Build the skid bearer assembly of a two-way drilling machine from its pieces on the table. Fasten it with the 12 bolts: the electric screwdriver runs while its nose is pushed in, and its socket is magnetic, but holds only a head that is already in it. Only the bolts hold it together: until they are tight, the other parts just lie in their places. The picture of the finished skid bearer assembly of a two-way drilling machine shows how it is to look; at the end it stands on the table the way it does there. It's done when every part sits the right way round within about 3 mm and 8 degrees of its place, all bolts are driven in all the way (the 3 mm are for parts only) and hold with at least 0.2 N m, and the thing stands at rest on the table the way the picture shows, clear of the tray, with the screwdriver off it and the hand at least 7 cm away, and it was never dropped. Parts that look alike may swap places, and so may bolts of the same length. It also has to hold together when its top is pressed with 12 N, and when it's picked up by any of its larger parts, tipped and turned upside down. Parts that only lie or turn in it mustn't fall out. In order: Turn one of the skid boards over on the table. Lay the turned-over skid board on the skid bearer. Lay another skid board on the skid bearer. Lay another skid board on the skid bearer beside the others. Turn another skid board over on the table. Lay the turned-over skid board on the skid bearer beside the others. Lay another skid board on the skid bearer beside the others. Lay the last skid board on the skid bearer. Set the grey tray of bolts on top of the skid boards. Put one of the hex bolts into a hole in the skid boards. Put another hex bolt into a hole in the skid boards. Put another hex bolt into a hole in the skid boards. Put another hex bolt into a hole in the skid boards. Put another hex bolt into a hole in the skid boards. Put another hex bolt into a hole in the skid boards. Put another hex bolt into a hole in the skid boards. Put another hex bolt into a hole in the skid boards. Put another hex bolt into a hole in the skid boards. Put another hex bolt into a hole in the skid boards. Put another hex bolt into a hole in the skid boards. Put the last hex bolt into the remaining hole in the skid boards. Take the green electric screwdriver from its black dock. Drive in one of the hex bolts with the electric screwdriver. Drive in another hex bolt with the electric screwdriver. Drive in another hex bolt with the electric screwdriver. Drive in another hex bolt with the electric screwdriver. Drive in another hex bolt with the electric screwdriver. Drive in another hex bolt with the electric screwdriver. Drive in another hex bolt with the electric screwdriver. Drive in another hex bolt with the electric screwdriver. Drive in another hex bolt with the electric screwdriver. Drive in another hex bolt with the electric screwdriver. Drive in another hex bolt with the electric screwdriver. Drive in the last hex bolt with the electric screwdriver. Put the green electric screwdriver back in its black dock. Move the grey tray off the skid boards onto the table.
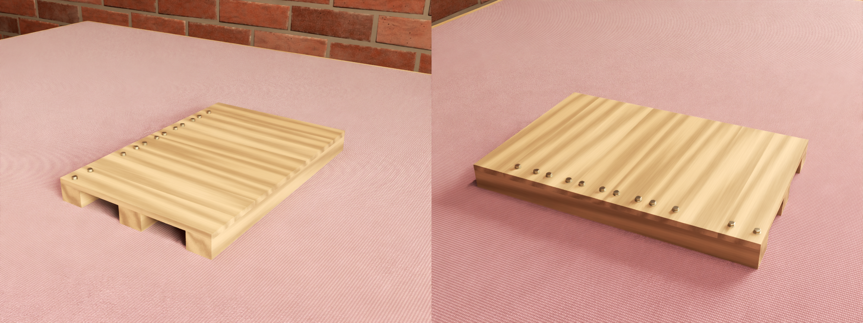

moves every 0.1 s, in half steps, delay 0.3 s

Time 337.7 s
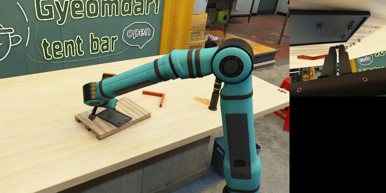C528 R470666529514571570401502517006

R485494508462422493500
R487494509463424491500
R488496507464426487500
R488496507467424484500
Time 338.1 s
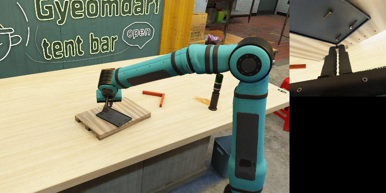C528 R467665530488584552404503472006

R486496506469424478500
R485494508470422474500
R485494508474420469500
R487496509477420466500
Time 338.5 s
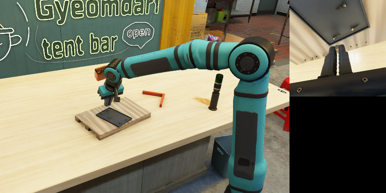C528 R465665532479594528425503434006

R488496507482420463500
R487496509486420463500
R487498509490420462500
R487500509493420460500
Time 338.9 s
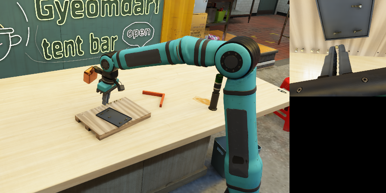C528 R462665533492600506467503406006

R487500509498420458500
R487500509504422459500
R486500511510422459500
R486502511513422462500
